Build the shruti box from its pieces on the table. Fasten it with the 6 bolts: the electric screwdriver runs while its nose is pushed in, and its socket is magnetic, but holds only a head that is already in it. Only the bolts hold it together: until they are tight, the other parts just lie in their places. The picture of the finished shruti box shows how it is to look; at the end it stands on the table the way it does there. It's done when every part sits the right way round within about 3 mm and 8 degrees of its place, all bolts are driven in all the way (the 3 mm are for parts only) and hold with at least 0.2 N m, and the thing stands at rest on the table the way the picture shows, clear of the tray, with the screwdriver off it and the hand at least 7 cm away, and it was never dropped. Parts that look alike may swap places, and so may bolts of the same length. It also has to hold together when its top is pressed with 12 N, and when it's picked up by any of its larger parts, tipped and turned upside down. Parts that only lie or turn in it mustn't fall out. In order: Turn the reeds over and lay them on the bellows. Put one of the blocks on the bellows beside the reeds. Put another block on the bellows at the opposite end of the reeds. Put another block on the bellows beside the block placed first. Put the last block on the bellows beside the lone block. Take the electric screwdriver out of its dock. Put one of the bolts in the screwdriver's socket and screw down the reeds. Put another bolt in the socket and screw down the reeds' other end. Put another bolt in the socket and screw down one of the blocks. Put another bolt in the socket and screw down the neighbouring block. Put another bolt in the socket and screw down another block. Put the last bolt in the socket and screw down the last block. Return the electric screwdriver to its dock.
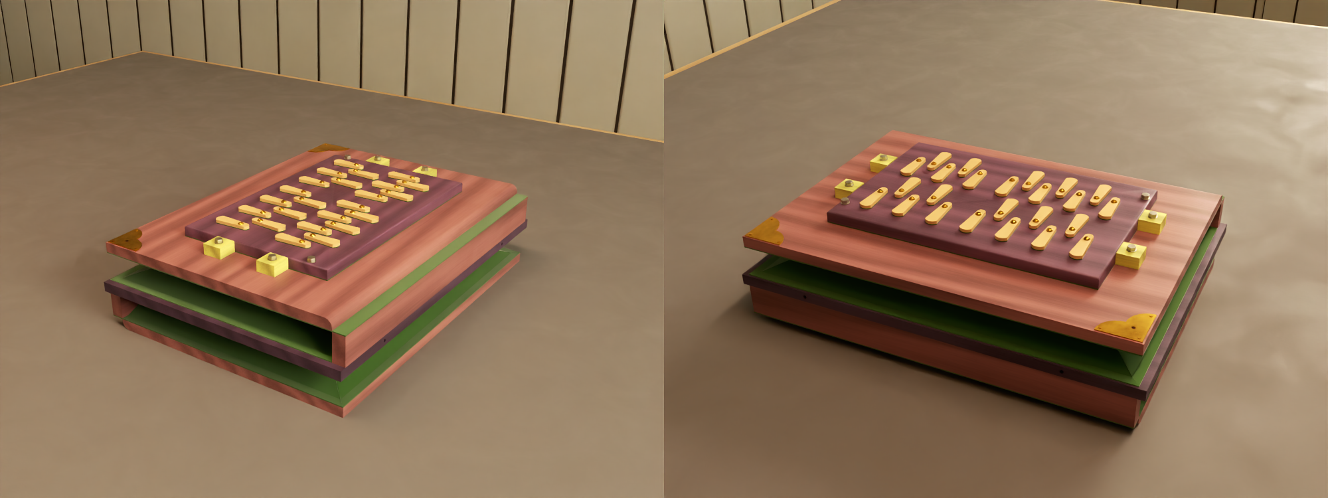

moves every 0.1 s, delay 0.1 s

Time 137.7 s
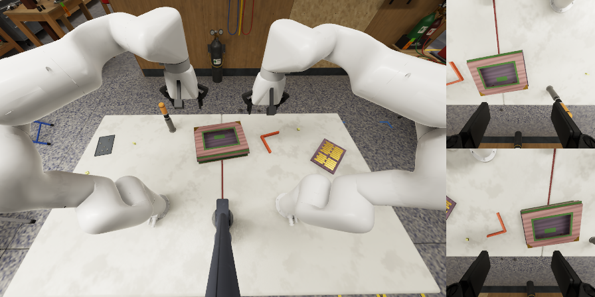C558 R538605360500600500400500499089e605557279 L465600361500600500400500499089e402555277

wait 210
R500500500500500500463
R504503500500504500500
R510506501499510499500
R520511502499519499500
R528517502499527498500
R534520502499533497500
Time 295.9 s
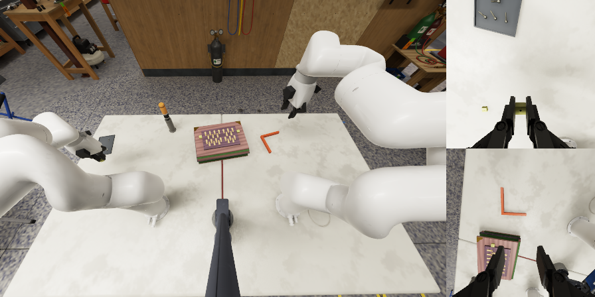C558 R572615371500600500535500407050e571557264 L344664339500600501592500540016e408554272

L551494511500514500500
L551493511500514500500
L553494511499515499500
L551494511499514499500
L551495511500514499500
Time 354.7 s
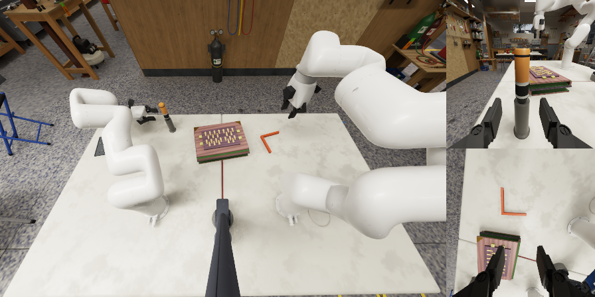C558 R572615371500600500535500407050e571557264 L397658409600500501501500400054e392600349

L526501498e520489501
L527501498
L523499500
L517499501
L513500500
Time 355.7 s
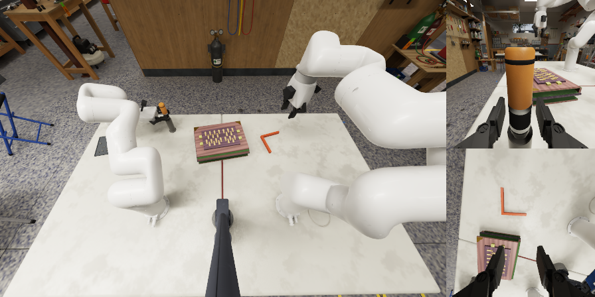C558 R572615371500600500535500407050e571557264 L414659409600500501501500400048e403593348

L500500500500500500460
L500500500500500500460
L500500500500500500460
L500500500500500500460
L500500500500500500462
hold
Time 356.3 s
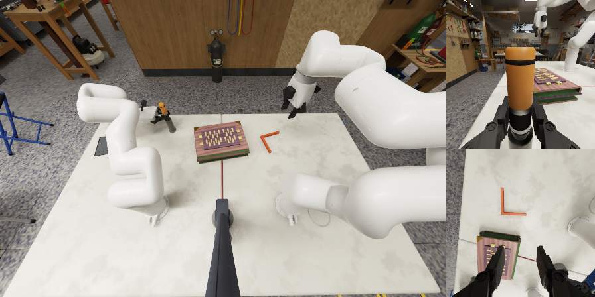C558 R572615371500600500535500407050e571557264 L414659409600500501501500400031e403593348

hold
hold
hold
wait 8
L500496500
L500490500
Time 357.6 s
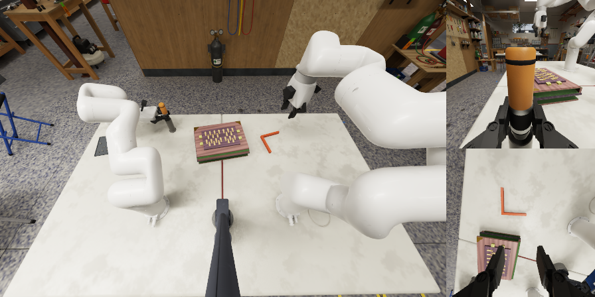C558 R572615371500600500535500407050e571557264 L414659409600500501501500400031e403593348

L500482500
L500478500
L500473500
L500467500e505483490
L500462501
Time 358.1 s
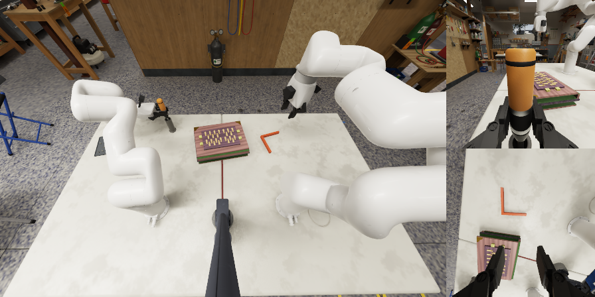C558 R572615371500600500535500407050e571557264 L414649409600500501501500400031e404587345

L500460501
R495499500 L500462499
R488497500 L502462498
R477494500 L512468494e511481484
R466492500 L524477488
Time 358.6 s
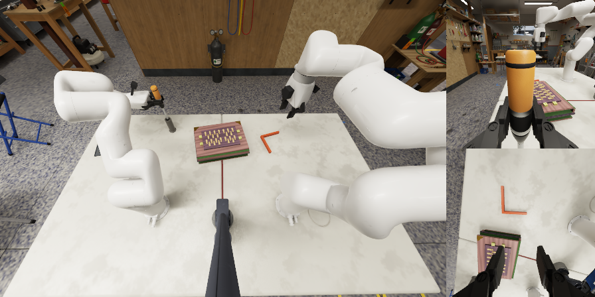C558 R569615371500600500536500407050e571557264 L415629409600500501501500400031e405577338

R456491500 L537488483
R451489500 L541498480
R451489500 L544505479
R450490500 L545505478
R449490500 L547504477
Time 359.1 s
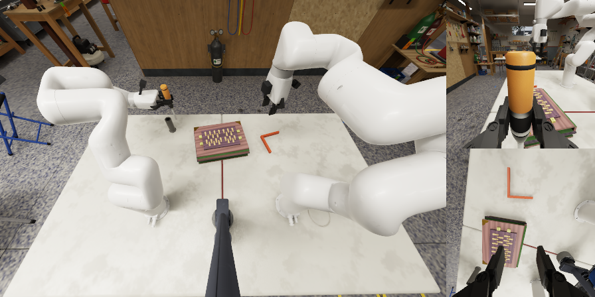C558 R547609371500600500535500406050e571556267 L433624400600499501501500400031e414566325

R450489500 L546504478
R450489500 L546504478
R448489500 L548504477
R451490500 L545505478
R451490500 L545505478
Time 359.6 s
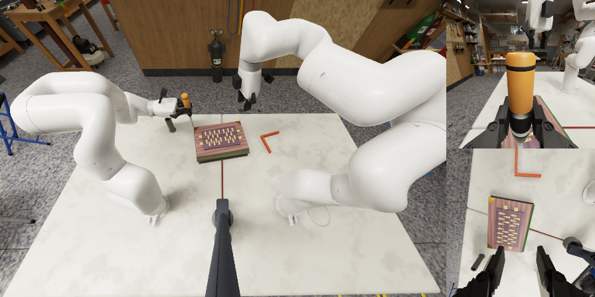C558 R519604371500600500535500406050e571554279 L459626387600500501501500400031e417558310

R450490500 L546505478
R450490500 L546504478
R455491499 L541504480
R464492500 L532503484
R475496500 L522502490
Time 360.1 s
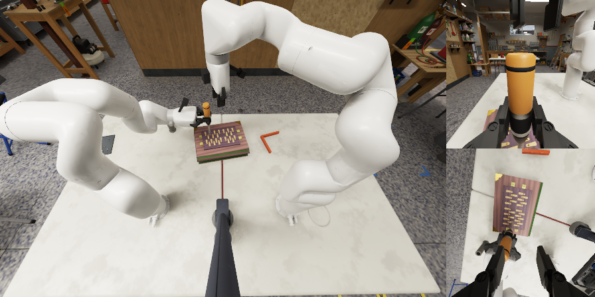C558 R493598371500600500535500406050e571556302 L483629376600500501501500400031e418555299

R488500500 L513501495
R495502500 L507502498
R498503500 L504501500
R500503500
hold
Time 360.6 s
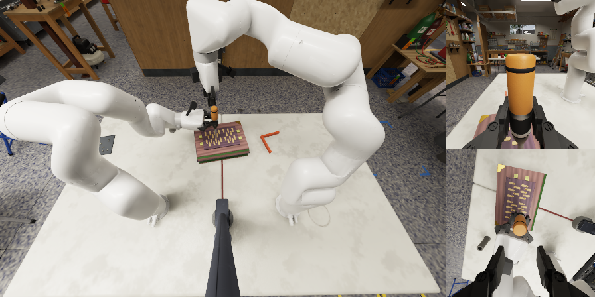C558 R485598371500600500536500407050e569558310 L490631373600500501501500400031e418554298

hold
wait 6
L501500500
hold
hold
hold
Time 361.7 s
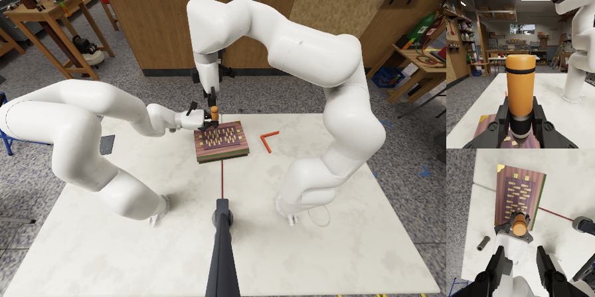C558 R485598371499600500536500407050e569558309 L491631373600500501501500400031e419554298

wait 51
R502504501
R504509502
R508517504
R510523506
R509528505
